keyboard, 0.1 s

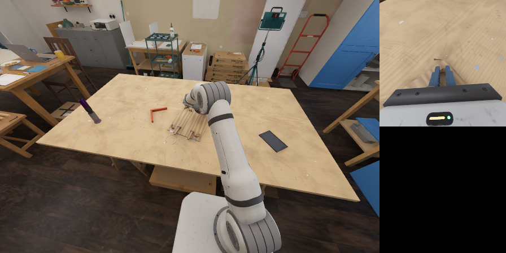R 135 631 724, 61 70 35, 54 -5 -84, 13. Base. Head 10 48. Camera 675, 0 74 67, 100 0 0

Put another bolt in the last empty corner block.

-
